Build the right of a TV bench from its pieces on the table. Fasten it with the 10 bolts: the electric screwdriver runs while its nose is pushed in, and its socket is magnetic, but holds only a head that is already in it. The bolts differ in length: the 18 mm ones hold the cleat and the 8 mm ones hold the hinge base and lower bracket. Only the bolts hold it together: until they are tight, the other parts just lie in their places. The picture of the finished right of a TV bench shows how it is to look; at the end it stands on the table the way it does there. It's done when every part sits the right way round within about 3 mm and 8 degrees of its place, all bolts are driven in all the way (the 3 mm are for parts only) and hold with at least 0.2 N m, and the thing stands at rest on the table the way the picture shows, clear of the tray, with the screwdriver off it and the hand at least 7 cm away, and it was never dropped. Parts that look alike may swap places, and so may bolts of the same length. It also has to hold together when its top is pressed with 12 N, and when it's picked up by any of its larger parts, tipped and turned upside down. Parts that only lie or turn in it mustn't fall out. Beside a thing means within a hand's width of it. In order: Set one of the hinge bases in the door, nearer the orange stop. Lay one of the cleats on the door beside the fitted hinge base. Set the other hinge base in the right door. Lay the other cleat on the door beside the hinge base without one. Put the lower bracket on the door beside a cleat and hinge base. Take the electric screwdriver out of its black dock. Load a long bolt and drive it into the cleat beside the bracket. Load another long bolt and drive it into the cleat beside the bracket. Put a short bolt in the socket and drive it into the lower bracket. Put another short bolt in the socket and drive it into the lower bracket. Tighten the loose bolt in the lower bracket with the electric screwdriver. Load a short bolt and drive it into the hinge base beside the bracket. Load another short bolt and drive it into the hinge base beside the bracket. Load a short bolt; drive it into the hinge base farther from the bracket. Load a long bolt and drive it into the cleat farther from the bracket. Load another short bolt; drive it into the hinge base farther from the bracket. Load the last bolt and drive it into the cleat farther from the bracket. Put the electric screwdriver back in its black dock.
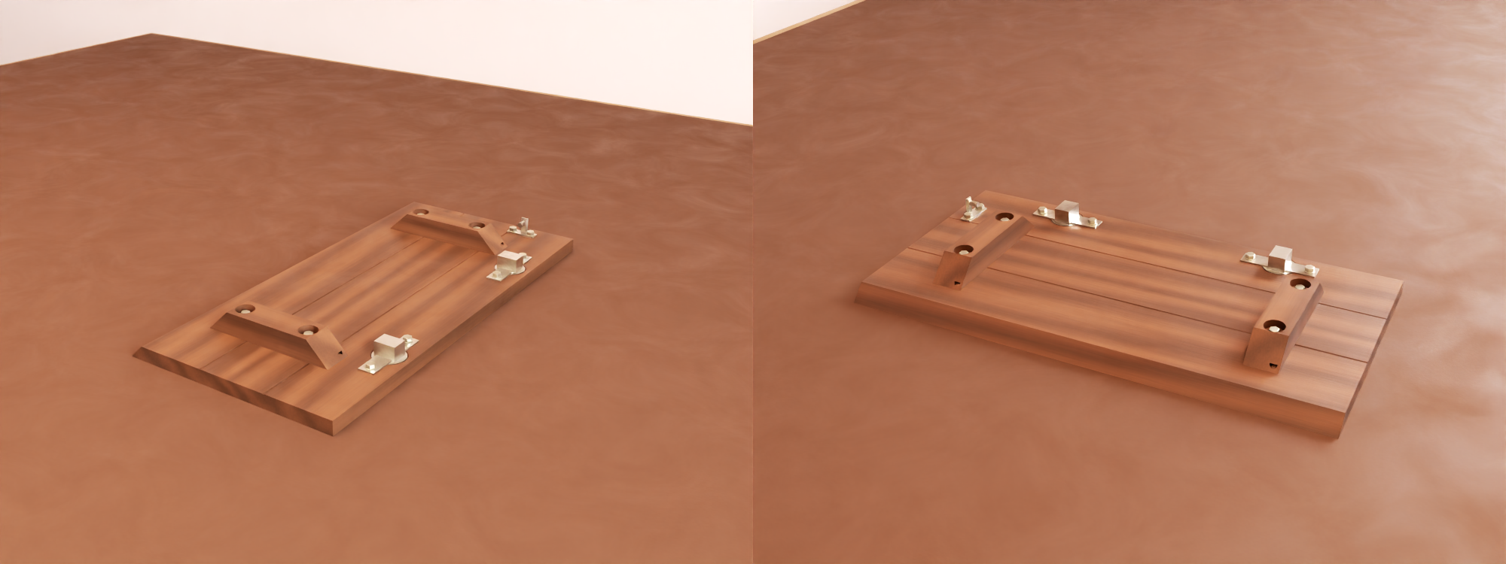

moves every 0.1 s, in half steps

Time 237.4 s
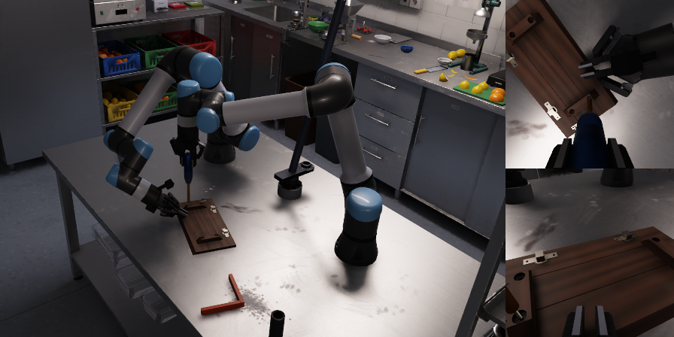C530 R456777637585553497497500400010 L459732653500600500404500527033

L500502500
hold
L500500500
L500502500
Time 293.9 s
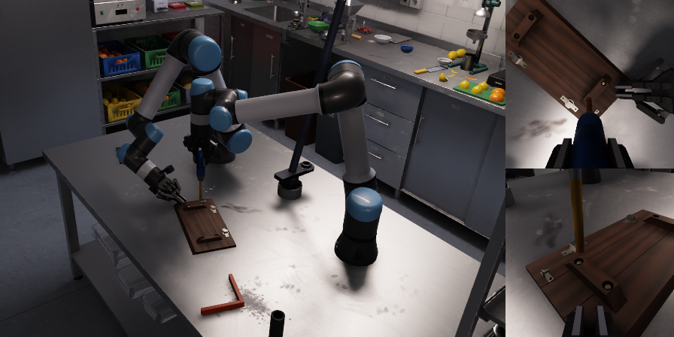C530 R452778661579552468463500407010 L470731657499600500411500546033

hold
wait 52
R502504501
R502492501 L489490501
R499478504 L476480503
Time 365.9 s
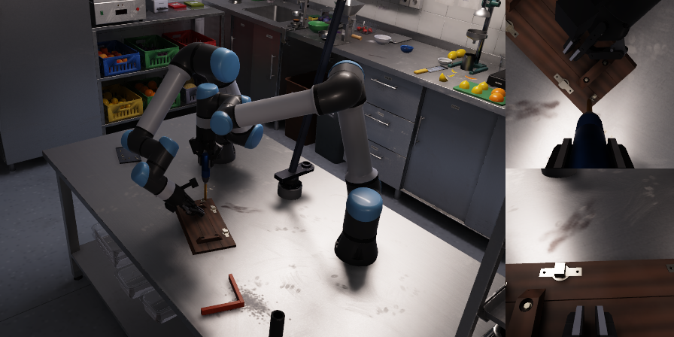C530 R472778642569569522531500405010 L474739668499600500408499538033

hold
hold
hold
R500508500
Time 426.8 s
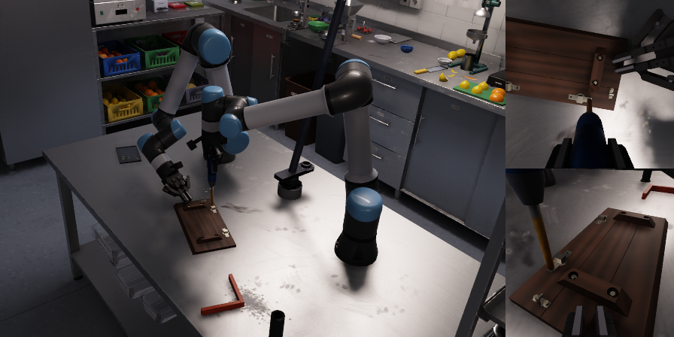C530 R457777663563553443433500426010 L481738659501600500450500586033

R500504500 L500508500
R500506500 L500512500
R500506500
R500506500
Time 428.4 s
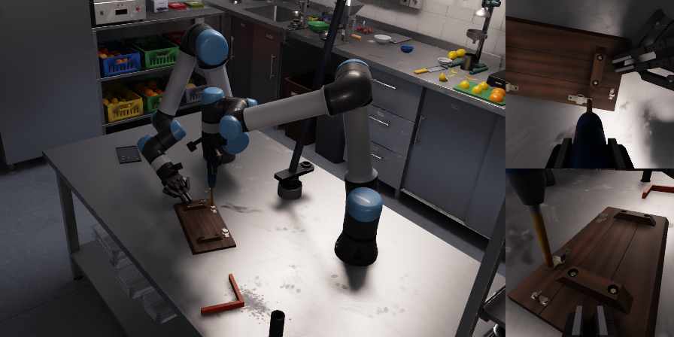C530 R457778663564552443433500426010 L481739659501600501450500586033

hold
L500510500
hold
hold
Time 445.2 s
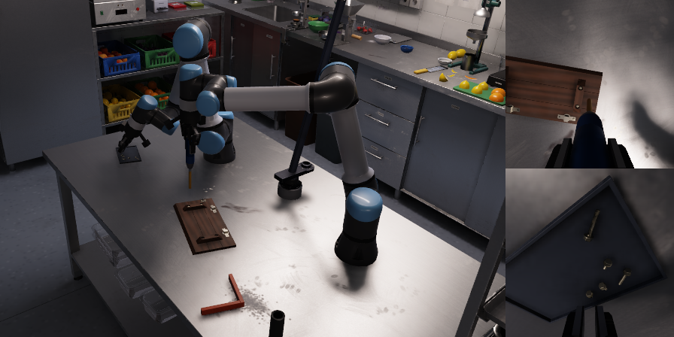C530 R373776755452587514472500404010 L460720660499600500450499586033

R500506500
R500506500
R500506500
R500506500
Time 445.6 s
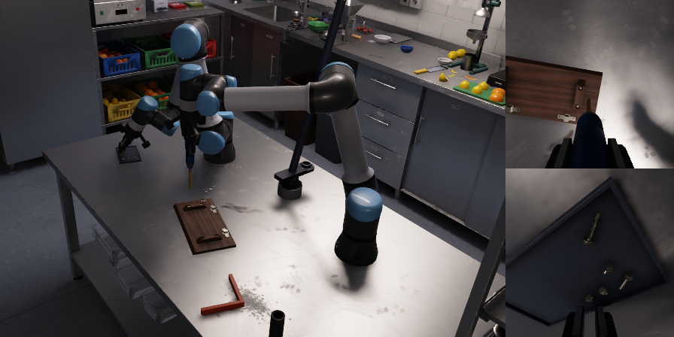C530 R373777755452587514472500404010 L460720660499600500450499586033

R500506500
R500506500
R500506500
R500506500
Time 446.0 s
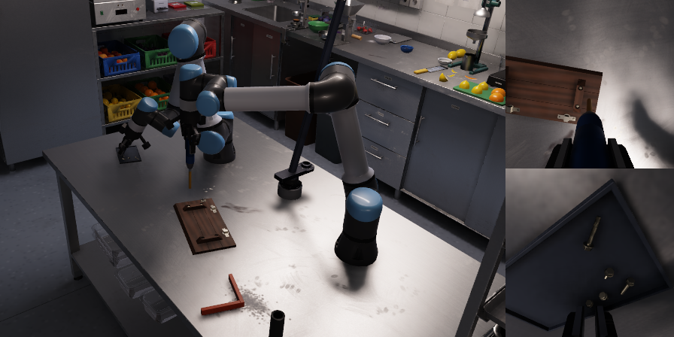C530 R373779755452587514472500404010 L460720660499600500450499586033

hold
R500504500
hold
R500502500
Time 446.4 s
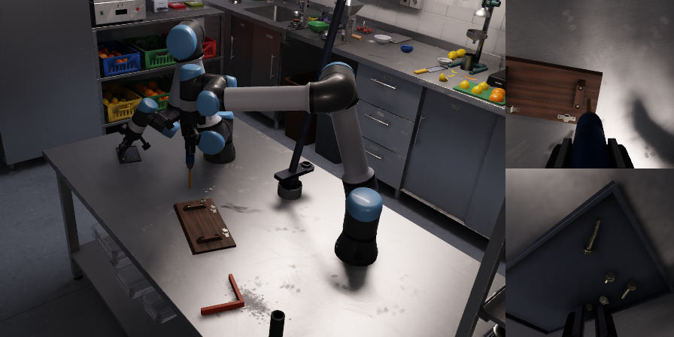C530 R373780755452587514472500404010 L460720660499600500450499586033

R500502500
hold
R500500500
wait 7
R500500500500500500495
R500500500500500500495
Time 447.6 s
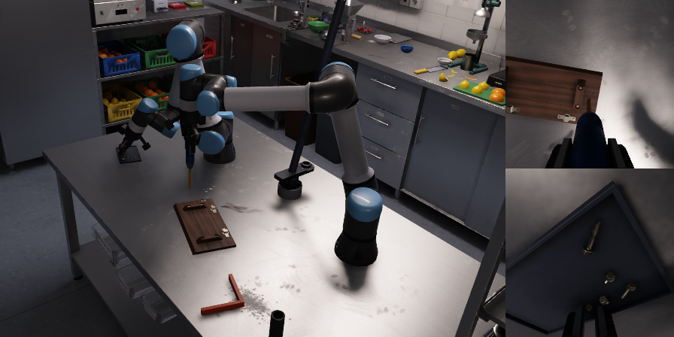C530 R373780755452587514472500404006 L460720660499600500450499586033

R500500500500500500495
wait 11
R505498504
R509498508
R512498510
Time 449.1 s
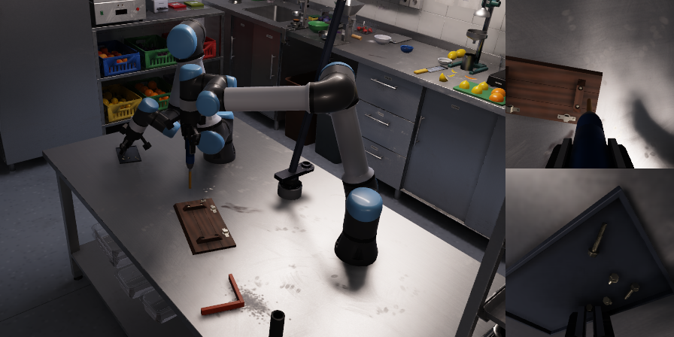C530 R374779756452587514472500404006 L460720660499600500450499586033

R513500509
R512500508
R511502509
R506502505
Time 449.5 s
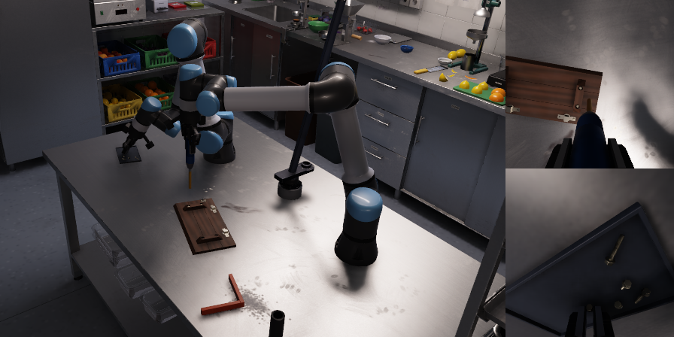C530 R376779758452587514472500404006 L460720660499600500450499586033

R502502501500500500504
hold
hold
R500498500
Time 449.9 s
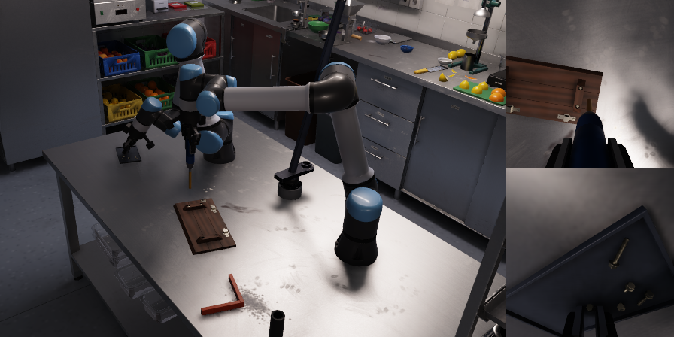C530 R377780758452587514472500404010 L460720660499600500450499586033

R500494500
R500490500
R500486500500500497500
R498490499498496490500
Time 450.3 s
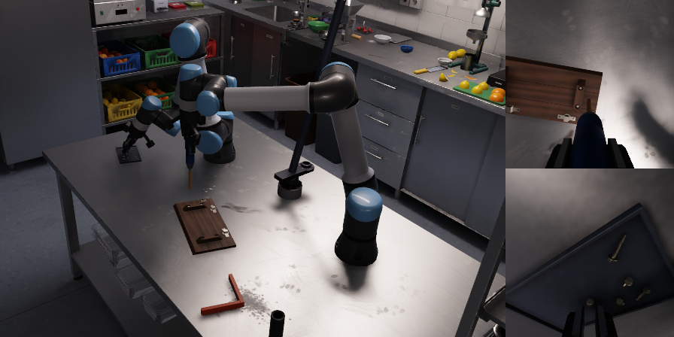C530 R377778758453587514472500404010 L460720660499600500450499586033

R497494500499494483500
R496498502497494479500
R496500499497492476500
R497502500497490476500
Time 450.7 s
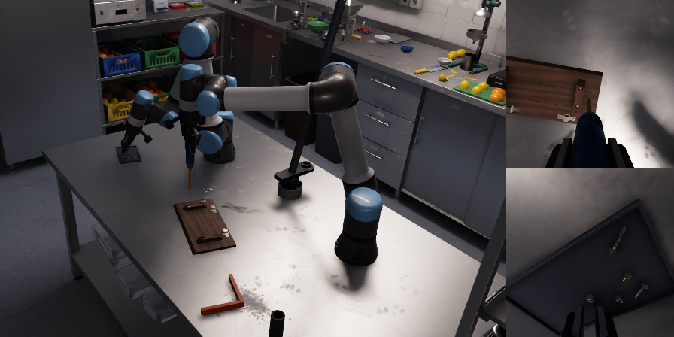C530 R376777758465593510477502403010 L460720660499600500450499586033

R497500500495490475500
R496500502494492476500
R494500500494492476500
R496500499494490476500
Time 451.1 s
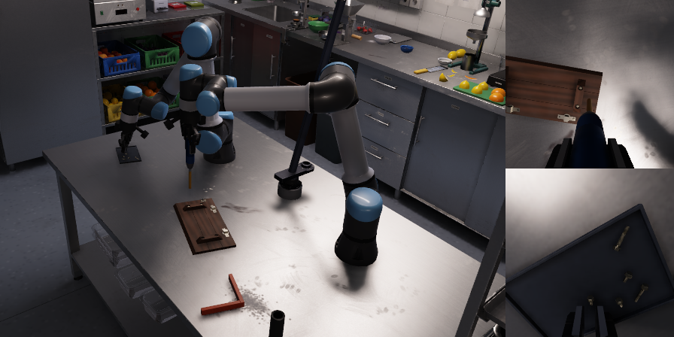C530 R375778758480598506483502401010 L460720660499600500450499586033

R496500499494490476500
R497500500496492480500
R497500500496494483503
R497500500496496489500
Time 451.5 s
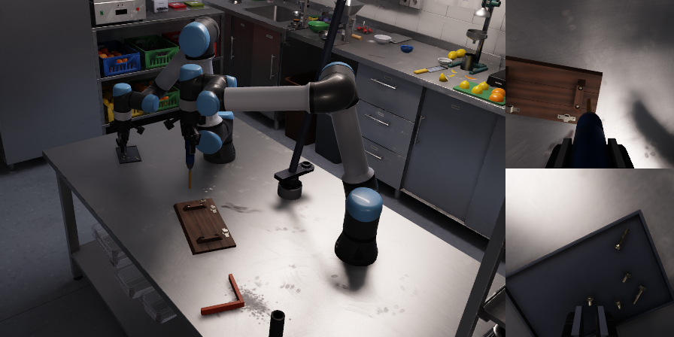C530 R374778758497600501491501400014 L460720660499600500450499586033

R499500502498498493494
R499500502
hold
hold
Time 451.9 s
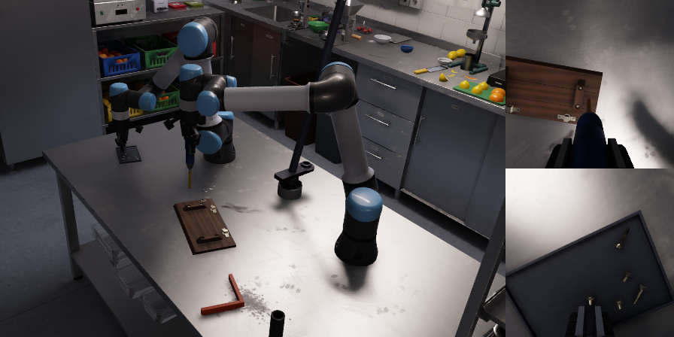C530 R374778758500600500492500400006 L460720660499600500450499586033

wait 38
R500502500
R500506500
R500506500
R500506500
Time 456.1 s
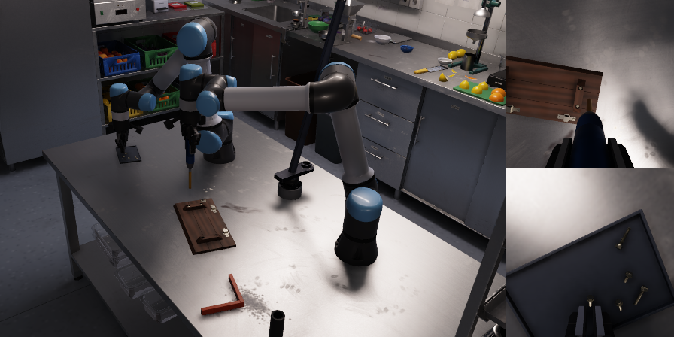C530 R374779758500600500492500400006 L460720660499600500450499586033

R500506500
R500506500
R500504500
hold
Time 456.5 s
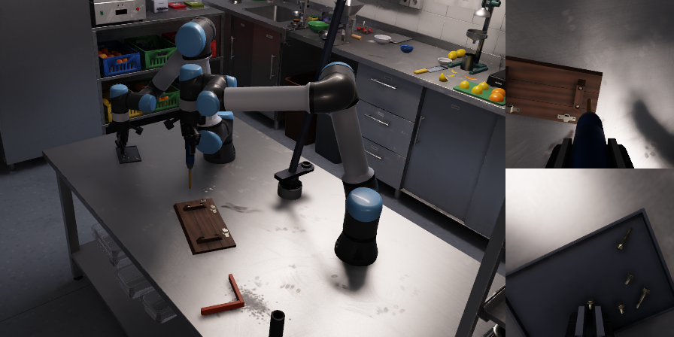C530 R374780758500600500492500400006 L460720660499600500450499586033

R500502500
R500504500
hold
R500502500
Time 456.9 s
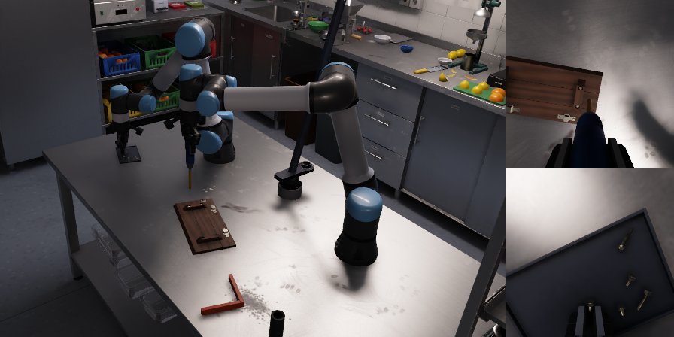C530 R374780758500600500492500400006 L460720660499600500450499586033

R500502500
R500504500
hold
R500500500
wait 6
R500500500500500500495
hold
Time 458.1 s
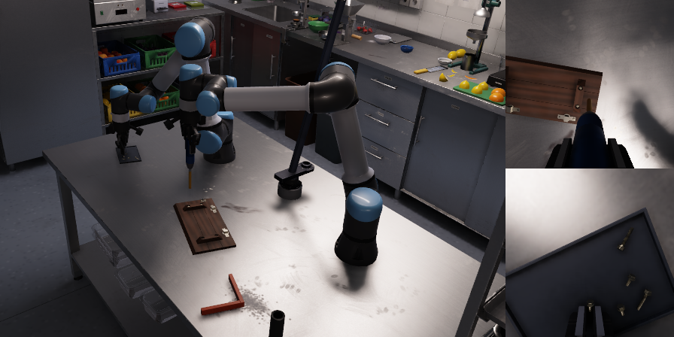C530 R374780758500600500492500400006 L460720660499600500450499586033

hold
hold
hold
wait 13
R500494500 L500498500500496500500
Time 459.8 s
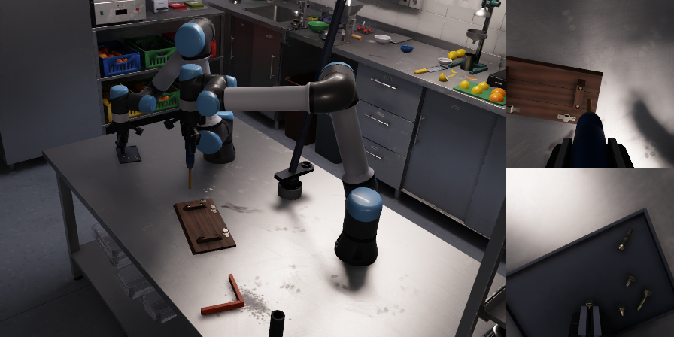C530 R374780758500600500492500400002 L460720660499600500450499586033

R500480500 L498498499500486500500
R509470489497502497500 L498498499500480500500
R527472468492506491500 L500498497500478500500
R546480447486510483500 L501498498500482500500
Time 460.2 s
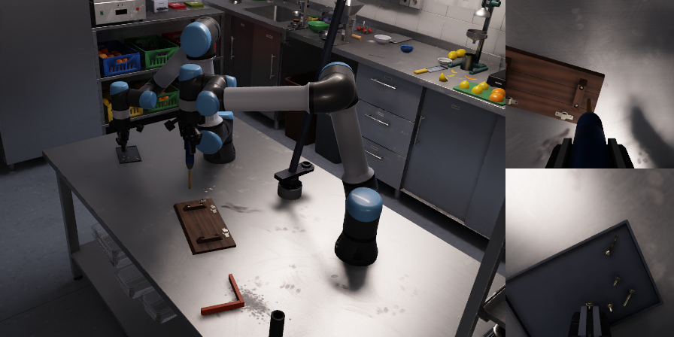C530 R375776757501600498490498400002 L460720659499600500441499580033

R558490429481514476500
R566496420480516475500 L500498500
R570496418479516472500
R572496416478514471500
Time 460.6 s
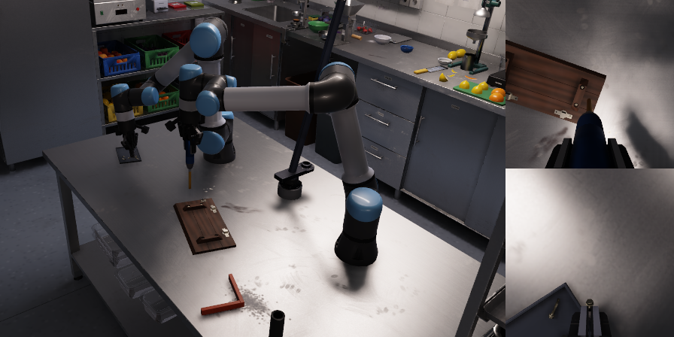C530 R390774739519597483477488403002 L460720659499600500436500577033

R570496418479514469500
R572496416479516469500
R570496418481516470500
R572494416482514469500
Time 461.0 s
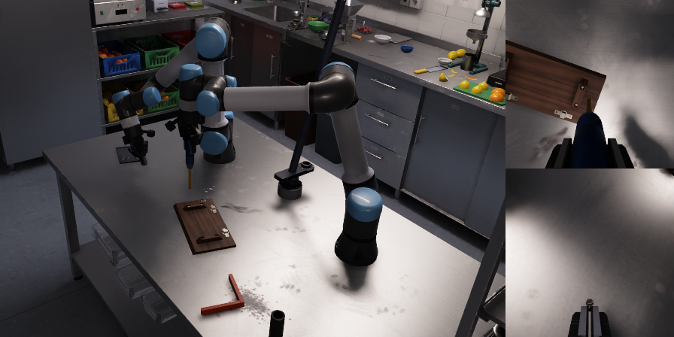C530 R404773724534589469465482408002 L460720659499600500436500577033

R569494417483512467500
R569496417482514466500
R569496419483514467500
R572494419483512467500
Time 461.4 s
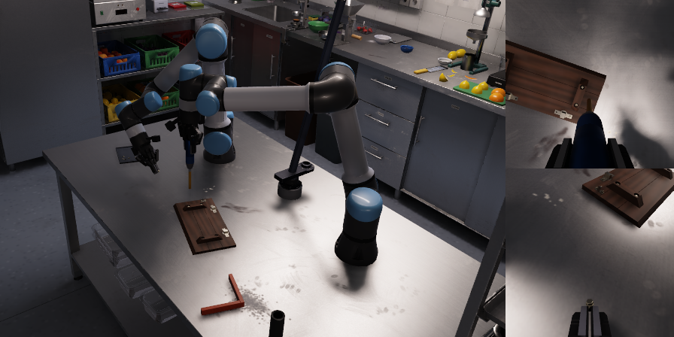C530 R419772706550574456452482414002 L460720659499600500436500577033

R569494419485512466500
R570494418485512466500
R569494419485510466500
R569494419485510466500
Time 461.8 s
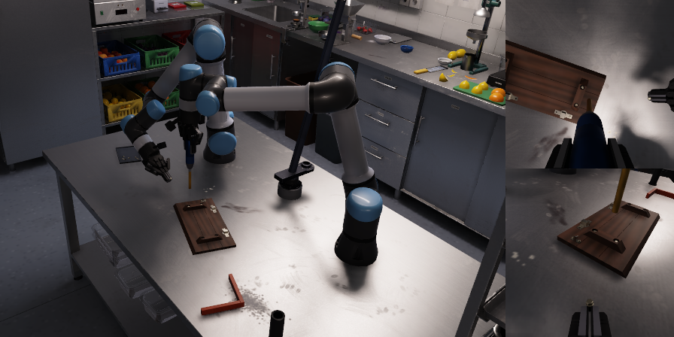C530 R436770686563553444440488421002 L460720659499600500436500577033

R570494418486508464500 L500498500
R569494419487508466500
R568496421489508467500
R559496434491506474500
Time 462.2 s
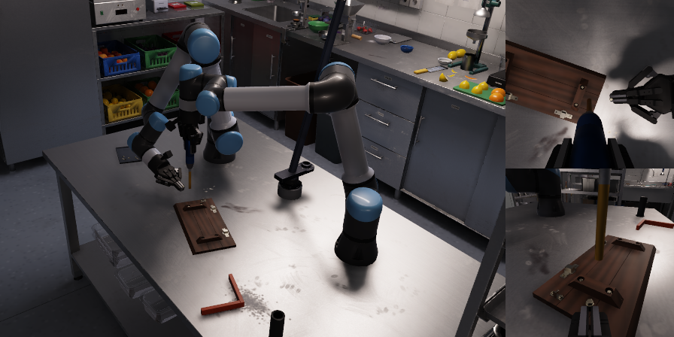C530 R451769669571532437435497424002 L460720659499600500436500577033

R546496452493504486500
R528496474497502495500
R515498489
L500498500
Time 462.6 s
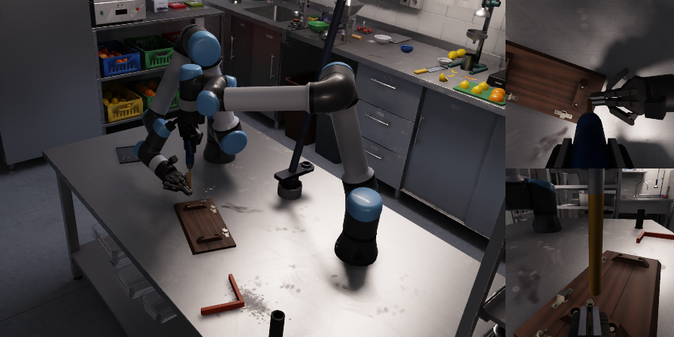C530 R459768662572525436434500425002 L460720659499600500436499577033

hold
hold
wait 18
L502498501501500498500
L503498503503500497500
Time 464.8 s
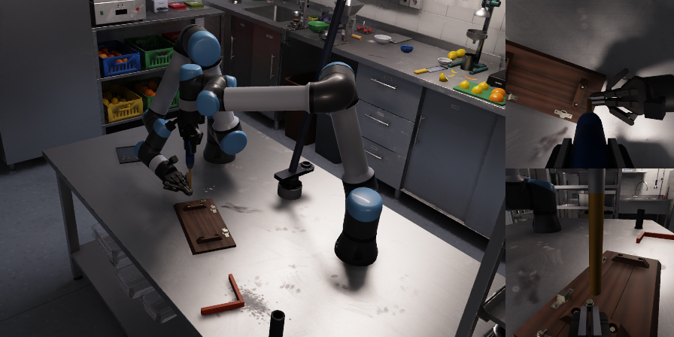C530 R459768662572525436433500425002 L460719659499600500436499577033

hold
hold
L500500500
L500504500
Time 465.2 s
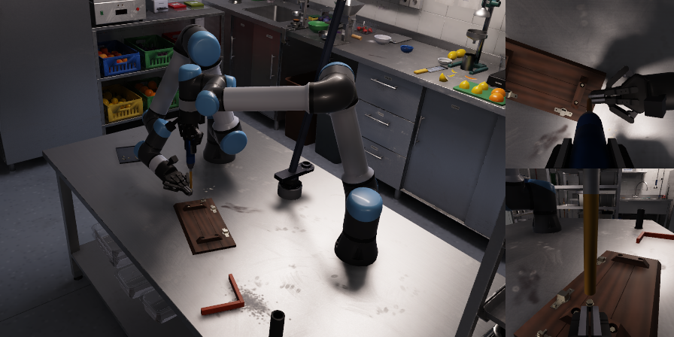C530 R459768662572525436433500425002 L461720660500600501436499577033

L500504500
L500504500
L500504500
L500504500
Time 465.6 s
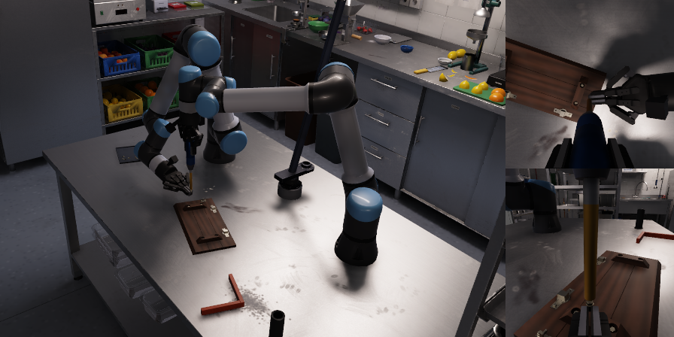C530 R459768662572525436433500425002 L461721660500600501436499577033

L500504500
L500504500
L500502500
L500500500
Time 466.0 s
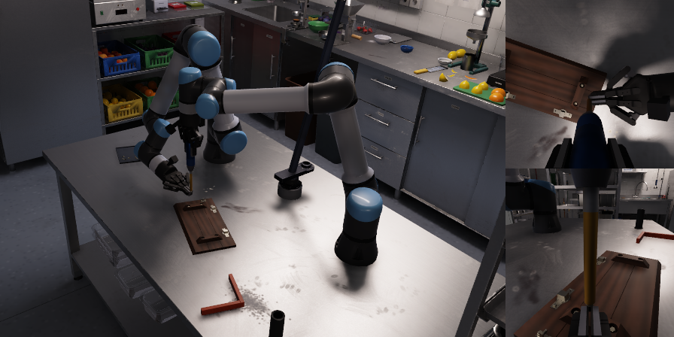C530 R459768662572525436433500425002 L461722660500600501436499577033

L500500500
L500500500500498500500
L500500500500490500500
L500500500500484500500
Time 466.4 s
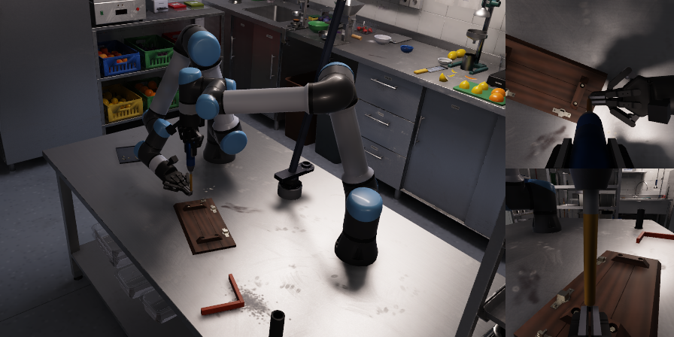C530 R459768662572525436433500425002 L461723660500600501434499575033

L500498500500480500500
L500498500500482500500
L500498500500490500500
hold
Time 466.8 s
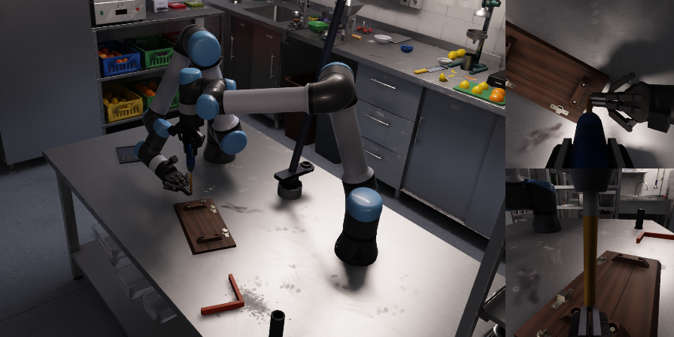C530 R459768662572525436434500425002 L461723660500600501425500566033

hold
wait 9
R498500499500500500514
R498500499500500500504
R500500500
